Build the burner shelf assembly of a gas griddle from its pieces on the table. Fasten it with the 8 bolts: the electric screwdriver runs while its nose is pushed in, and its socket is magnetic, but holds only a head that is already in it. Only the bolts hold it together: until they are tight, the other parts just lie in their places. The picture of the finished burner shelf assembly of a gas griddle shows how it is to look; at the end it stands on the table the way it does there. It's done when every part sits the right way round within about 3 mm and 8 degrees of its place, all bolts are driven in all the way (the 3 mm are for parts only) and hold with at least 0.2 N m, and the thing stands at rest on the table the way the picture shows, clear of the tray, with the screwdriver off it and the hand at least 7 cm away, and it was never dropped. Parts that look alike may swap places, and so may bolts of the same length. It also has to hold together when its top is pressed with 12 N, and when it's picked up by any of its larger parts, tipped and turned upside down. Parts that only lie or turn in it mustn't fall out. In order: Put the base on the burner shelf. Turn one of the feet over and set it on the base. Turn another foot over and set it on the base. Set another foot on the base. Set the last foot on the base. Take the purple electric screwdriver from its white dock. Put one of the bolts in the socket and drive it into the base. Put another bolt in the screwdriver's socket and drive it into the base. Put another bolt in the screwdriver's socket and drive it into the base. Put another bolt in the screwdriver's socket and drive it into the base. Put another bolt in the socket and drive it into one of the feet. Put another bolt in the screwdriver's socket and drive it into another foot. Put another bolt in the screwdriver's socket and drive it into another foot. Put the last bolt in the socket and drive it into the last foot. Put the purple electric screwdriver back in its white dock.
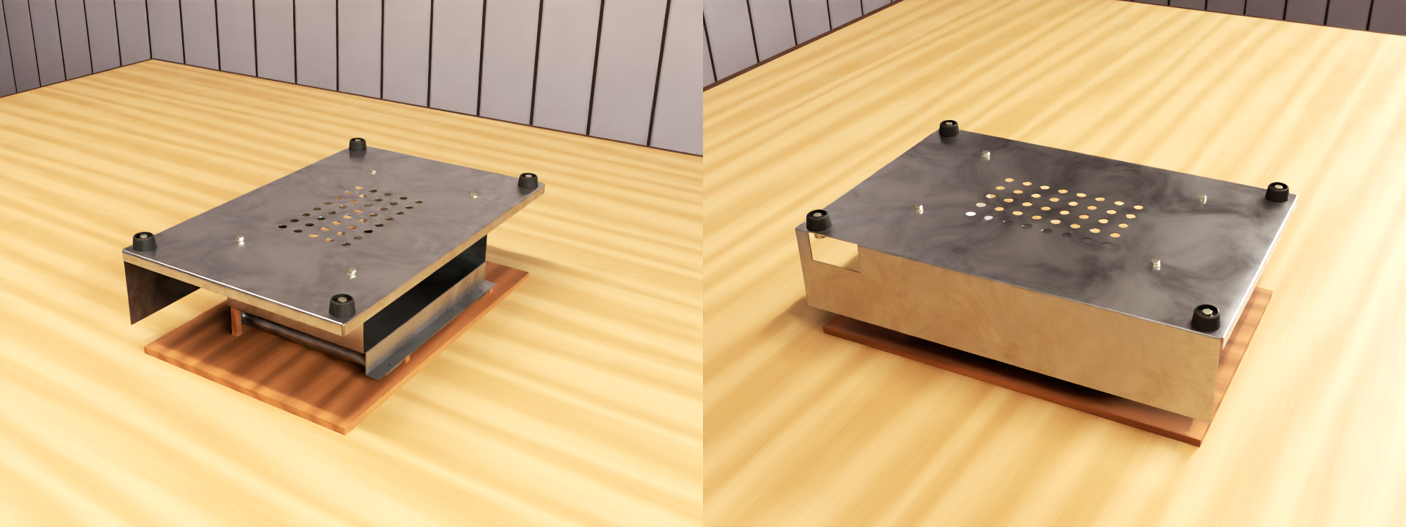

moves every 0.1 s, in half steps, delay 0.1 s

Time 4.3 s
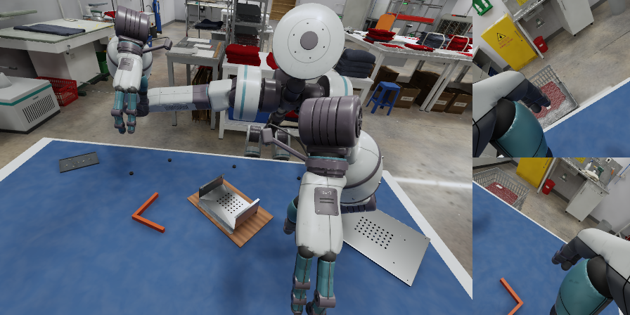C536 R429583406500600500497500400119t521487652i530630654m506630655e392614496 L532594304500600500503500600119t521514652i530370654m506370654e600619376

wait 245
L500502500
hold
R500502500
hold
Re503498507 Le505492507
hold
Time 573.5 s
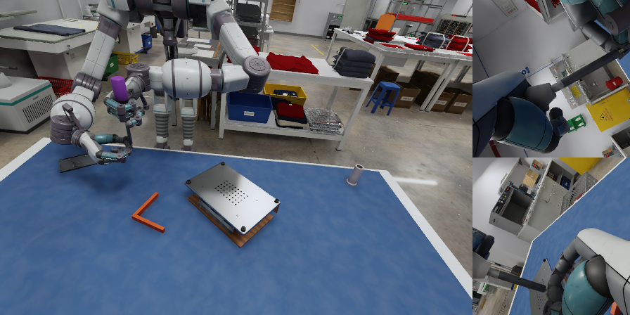C536 R419616410596504529527525407000t524549633i528564635m509554583e322616527 L432580398569505428572504569000t548426629i529453586m508453584e521569489

Li501490485
hold
hold
hold
Lm500489488
hold
hold
Li502490485
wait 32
Rt501502499i500499499
Rt500501500i500499500
Rt500499500i500501500 Li502490485
hold
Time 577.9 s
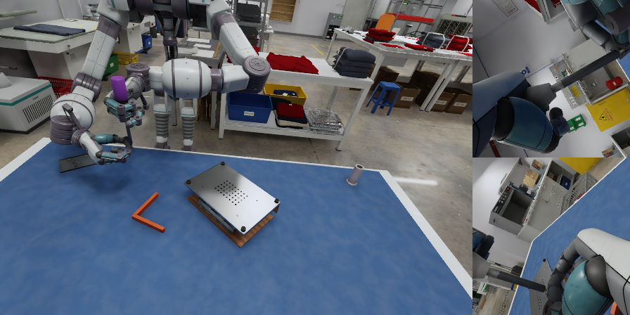C536 R419616410596504529527525407000t524549633i528564635m509554583e322616527 L432580398569505428572504569000t548426629i529453586m508453584e521569489

Rt500498500i500502500 Lm500490488
Rt500498500i500502500
R500500500t500495500i499506500m500500502
Rt500495500i499507500m500500505
Rm500500507
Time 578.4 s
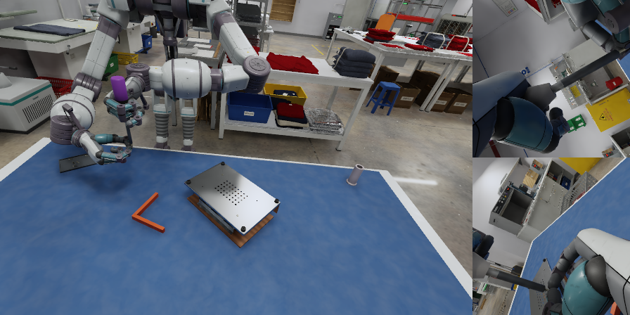C536 R419616410596504529527525407000t524546633i528568635m509554584e322616527 L432580398569505428572504569000t548426629i529453586m507453584e521569489

Rt500499500i499503500m500500506
R502502500m500500504 L500494500
R500506500 L500486500
R498510502 L506476501e507484495
R495512503498498502500m500500501 L516470498
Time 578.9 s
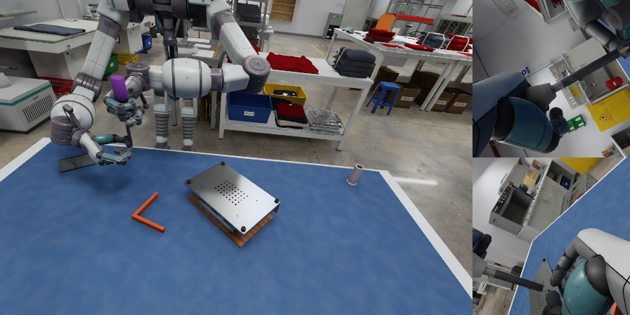C536 R419617410596504529527525407000t524543633i527574635m509554592e322616527 L432579397569505428572504569000t548426629i529453586m507453584e521569489

R487510508493498505500 L537468493
R472504512488498510500 L566470487
R452500521482498516500 L591480485e570468534
R433494533472496524500 L601500484
R417490541467496530500 L602520482502498502500m501489488
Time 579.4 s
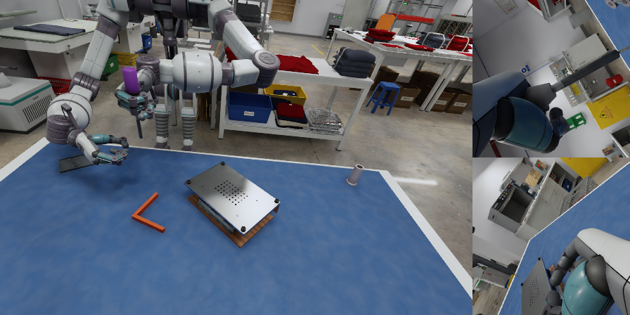C536 R413619413595513529527520406000t524543633i527574635m509554593e317616530 L445572395569506428572504569000t548426629i529453586m507453584e532563493

R409492543467496534500e407472541 L600534482e563486552
R409500545473494534500 L597540484
R411506544478494537500 L597542484
R415516544484496538500 L599546484502498500500e550488548
R415516542486498538500 L599542484
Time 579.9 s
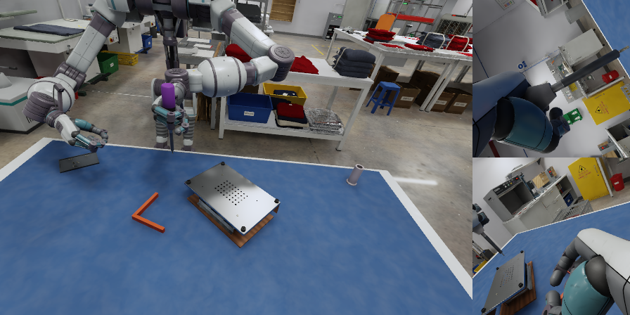C536 R390620423584548525527502404000t524543633i527574635m509554593e294609540 L471580391570506429571504570000t548426629i529453586m508453584e548560507

R415518540488498539500 L597538484
R415524542490500539500 L597542484502500502500
R417530543491500537500 L597544484502498502500m500489488e533486539
R419532541491500537500 L597540484
R422536539491498537500 L597540486
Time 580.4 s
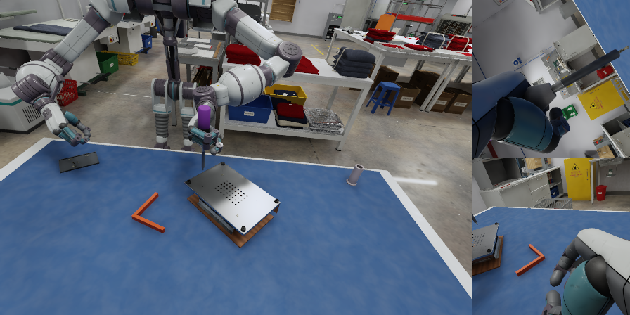C536 R366628434562576517526501404000t524543633i527574635m509554593e275597552 L497592387571506430570503572000t548426629i529453586m508453584e558557518

R423542541490498539500 L601546486
R424540539491500537500 L599542486502500502500e522490527
R424542539491500537500 L599536484502498502500
R426548540491500535500 L595538486
R426552538491500535500 L589540487
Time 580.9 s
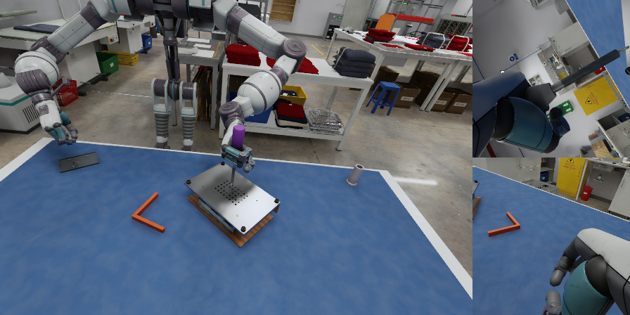C536 R345639444534594509526500404000t524543633i527574635m509554593e263587563 L523603383572506431569504572000t548426629i529453586m508453584e563555526

R430552536491500535500 L576538489m500489489
R439548534493500531500 L560530491e505498505
R447540529494500527500 L546522492
R456532524495500521500 L533516493
R471522516496500516500 L523510495
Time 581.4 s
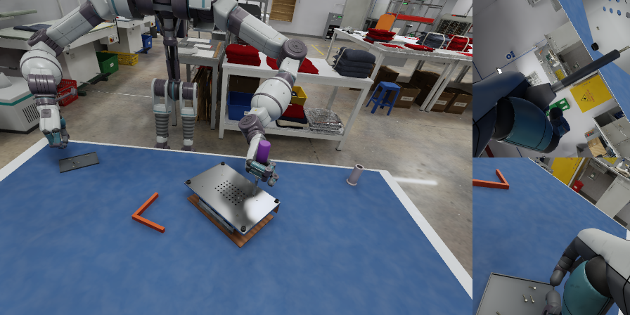C536 R326652452506600502526500403000t524543633i527574635m509554593e257582574 L542612380572506431569503572000t548426629i529453586m508453584e565556529

R487512508
hold
hold
hold
hold
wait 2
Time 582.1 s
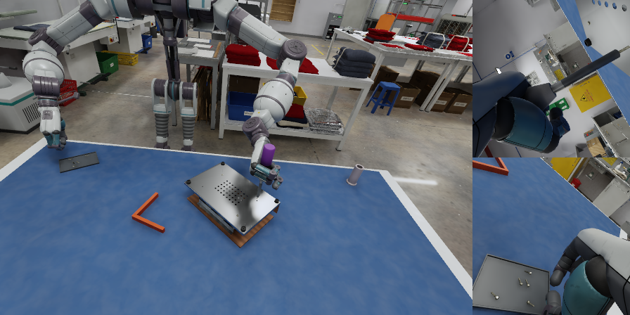C536 R322655454499600500526500403000t524543633i527574635m509554593e256581576 L545614379572506431569503572000t548426629i529453586m508453584e565557529

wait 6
Lm499490488
hold
hold
hold
Lm500490488
hold
hold
hold
Lm501489489
hold
hold
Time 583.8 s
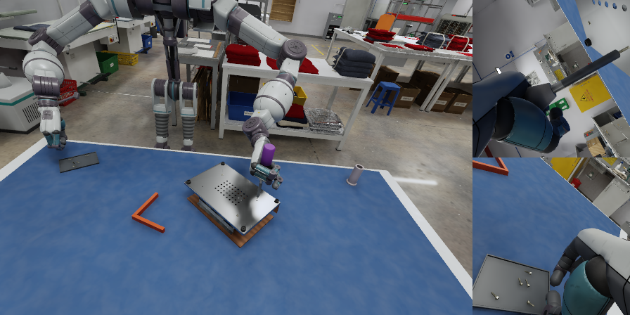C536 R322655454499600500526500403000t524543633i527574635m509554593e256581576 L545614379572506431569503572000t548426629i529453586m508453584e565557529

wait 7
Lm500490488
hold
hold
hold
hold
hold
Li501490485
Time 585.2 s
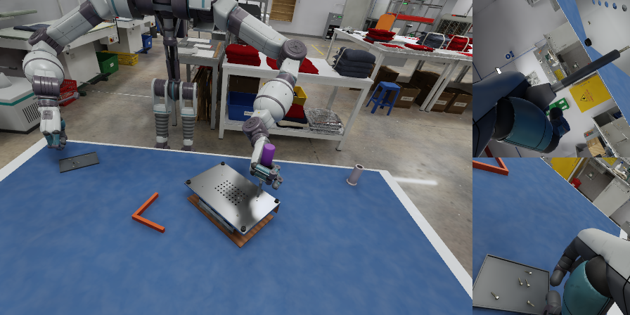C536 R322655454499600500526500403000t524543633i527574635m509554593e256581576 L545614379572506431569503572000t548426629i529453586m508453584e565557529

Lm500489489
hold
hold
hold
hold
Li502490485
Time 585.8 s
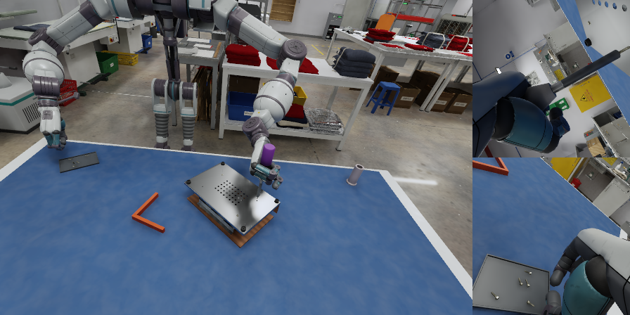C536 R322655454499600500526500403000t524543633i527574635m509554593e256581576 L545614379572506431569503572000t548426629i529453586m508453584e565557529

hold
hold
hold
hold
hold
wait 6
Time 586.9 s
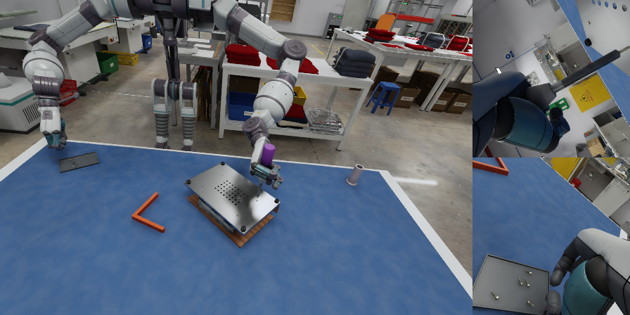C536 R322655454499600500526500403000t524543633i527574635m509554593e256581576 L545614379572506431569503572000t548426629i529453586m508453584e565557529

hold
hold
hold
Lm500490488
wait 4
Li502490485
L500500500
L496502499
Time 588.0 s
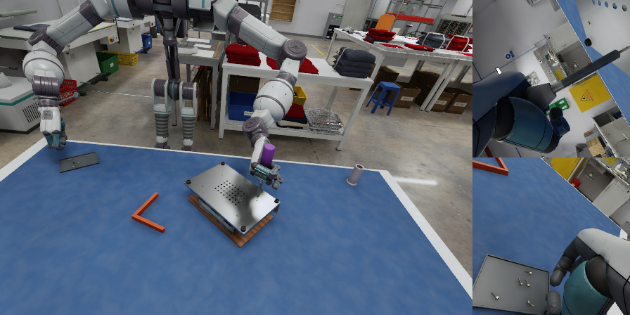C536 R322655454499600500526500403000t524543633i527574635m509554593e256581576 L545614379572506431569503572000t548426629i529453586m507453584e565557529

L494504499
L496504499
L500504500
L500502500
hold
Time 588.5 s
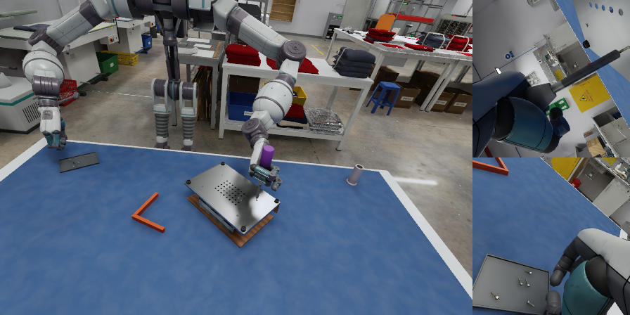C536 R322655454499600500526500403000t524543633i527574635m509554593e256581576 L544615379572506431569503572000t548426629i529453586m507453584e564557529

L498500500
hold
Lm501489489
hold
hold
L500500500500500500500
hold
hold
hold
Lm500490489
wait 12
Lm500490488
hold
L500498500
L500496500
L502494500
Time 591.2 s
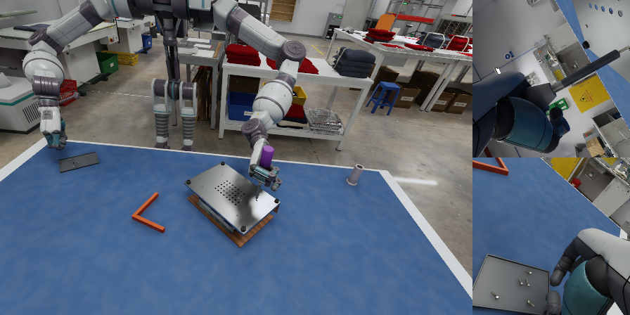C536 R322655454499600500526500403000t524543633i527574635m509554593e256581576 L544616379572507431569503572000t548426629i529453586m508453584e564558529

hold
L502494500
hold
Lm500489489
L502500500
hold
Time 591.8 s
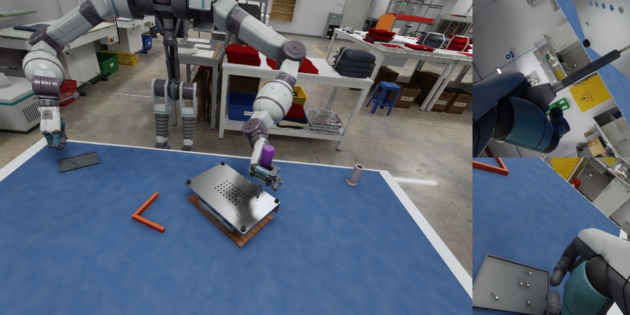C536 R322654454499600500526500403000t524543633i527574635m509554593e256581576 L544615379572506431569503572000t548426629i529453586m508453584e565557529

L500502500
L498502502
L498502502
L500502502
hold
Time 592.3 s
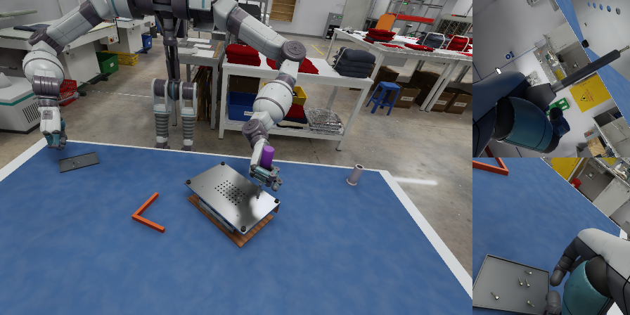C536 R322654454499600500526500403000t524543633i527574635m509554593e256581576 L544616379572506431569503572000t548426629i529453586m508453584e564558529

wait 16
Lm500490488
hold
hold
hold
hold
hold
L500500500
L500502500
L498504500
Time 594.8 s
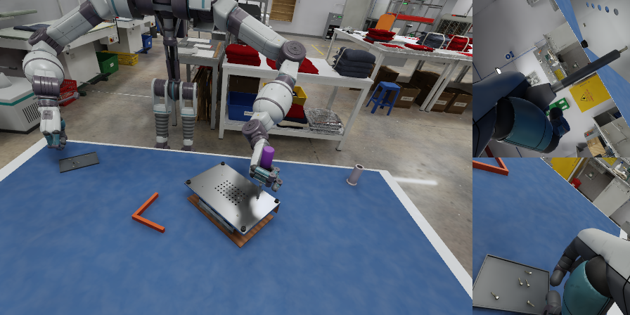C536 R322654454499600500526500403000t524543633i527574635m509554593e256581576 L544616379572506431569503572000t548426629i529453586m507453584e564558529

hold
L500502500
L502502500
hold
L500500500
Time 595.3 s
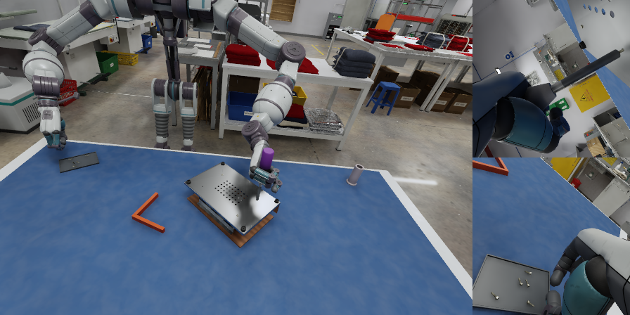C536 R322654454499600500526500403000t524543633i527574635m509554593e256581576 L544617379572506431569503572000t548426629i529453586m508453584e564559528

Lm501489489
L502500500
hold
L502498502
L500498502
L498498502
Lm500490489
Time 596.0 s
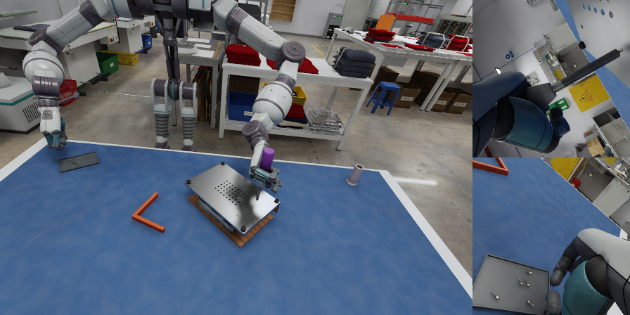C536 R322655454499600500526500403000t524543633i527574635m509554593e256581576 L545617379572506431569503573000t548426629i529453586m508453584e564559529

L498498498
hold
L500500498
L502500498
L504500501
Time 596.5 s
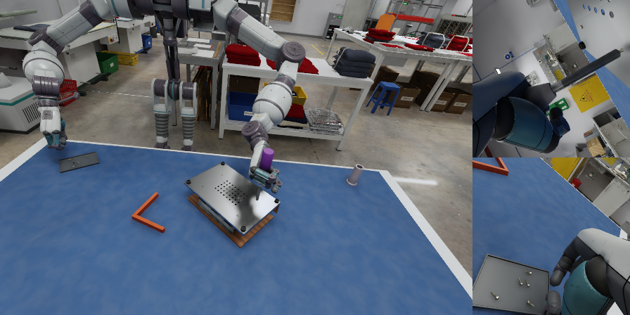C536 R322654454499600500526500403000t524543633i527574635m509554593e256581576 L544617379572506431569503572000t548426629i529453586m508453584e564559528

hold
L502500502
L500500502
L498500502m500490488
hold
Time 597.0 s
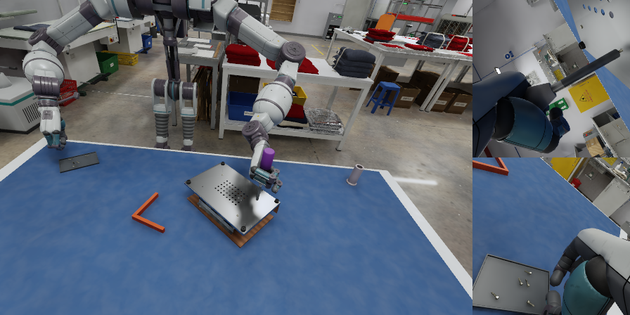C536 R322655454499600500526500403000t524543633i527574635m509554593e256581576 L545618379572507431569504573000t548426629i529453586m508453584e564559529

L496500499
L498500498
L501500496
hold
L502498502
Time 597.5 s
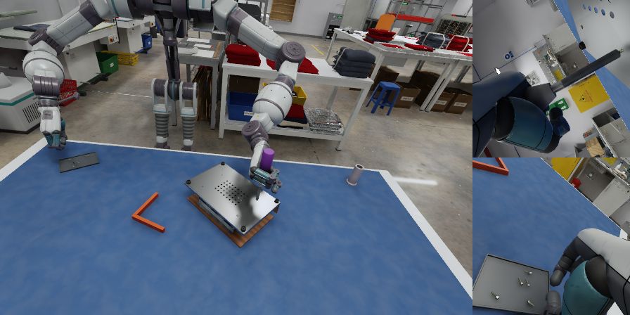C536 R322655454499600500526500403000t524543633i527574635m509554593e256581576 L545618379572507431569503572000t548426629i529453586m508453584e564559528

hold
R500498500 Lm500489489
hold
hold
hold
hold
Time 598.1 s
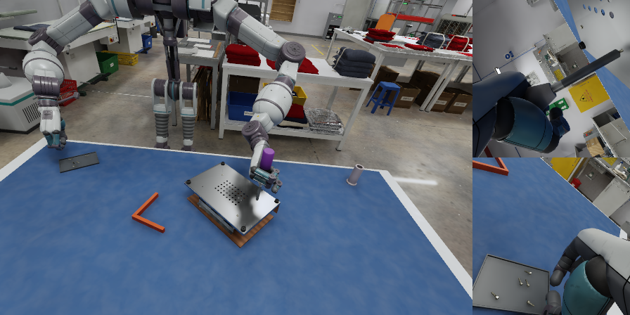C536 R322654454499600500526500403000t524543633i527574635m509554593e256581576 L545617379572506431569504573000t548426629i529453586m508453584e564559529

hold
hold
hold
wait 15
L500500500
L500504498m500490488
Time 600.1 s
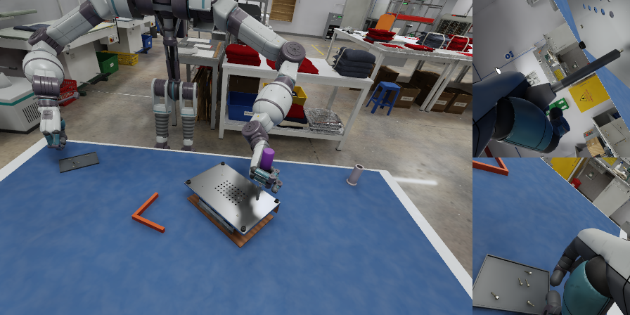C536 R322654454499600500526500403000t524543633i527574635m509554593e256581576 L545617379572506431569504573000t548426629i529453586m508453584e564559529

L502506498
L502508498
hold
L502506498
hold
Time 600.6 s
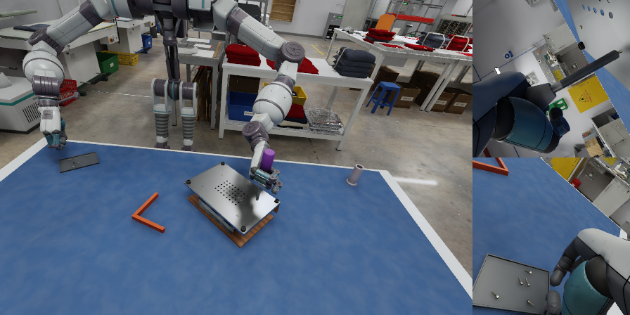C536 R322654454499600500526500403000t524543633i527574635m509554593e256581576 L545618379572507431569504573000t548426629i529453586m507453584e563559528

hold
L500504500
hold
hold
hold
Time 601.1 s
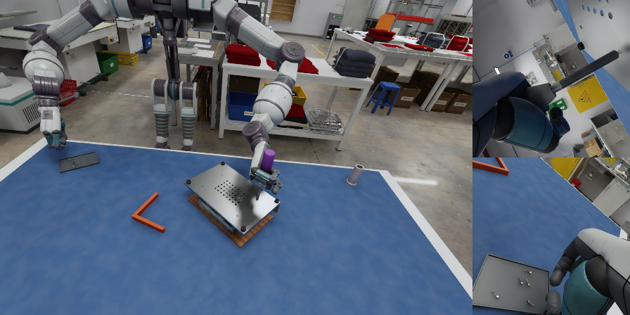C536 R322655454499600500526500403000t524543633i527574635m509554593e256581576 L545618379572508431569504573000t548426629i529453586m507453584e564559528

L500506500
hold
hold
hold
L500506500
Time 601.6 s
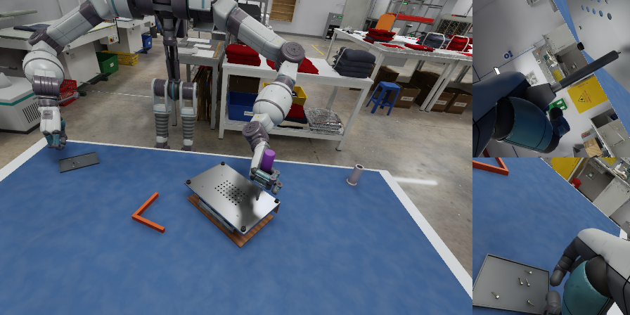C536 R322654454499600500526500403000t524543633i527574635m509554593e256581576 L545619379572508431569504573000t548426629i529453586m507453584e563559528

hold
L500506500i502490486
Lm501489489
L500506500
hold
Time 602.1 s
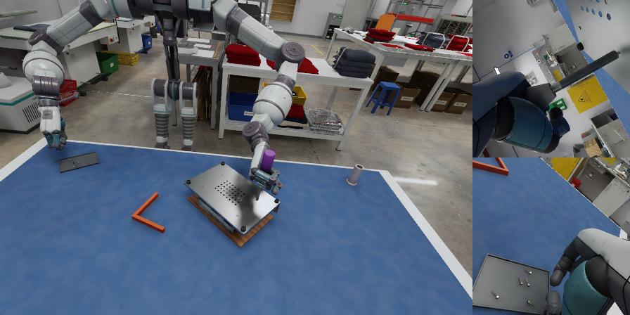C536 R322654454499600500526500403000t524543633i527574635m509554593e256581576 L545619379572508431569504573000t548426629i529453586m508453584e563559528

L500508500
hold
hold
hold
hold
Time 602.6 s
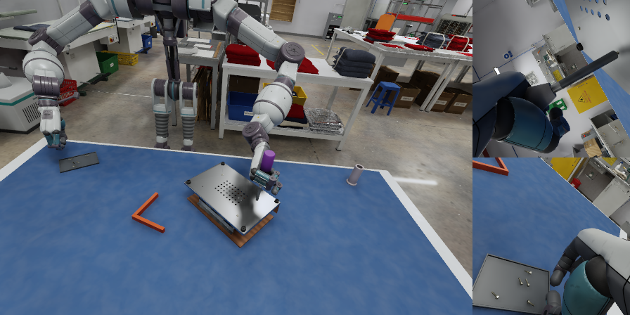C536 R322654454499600500526500403000t524543633i527574635m509554593e256581576 L545619379572508431569504573000t548426629i529453586m508453584e563560528

Lm500490488
L500508500
hold
Li501490485
hold
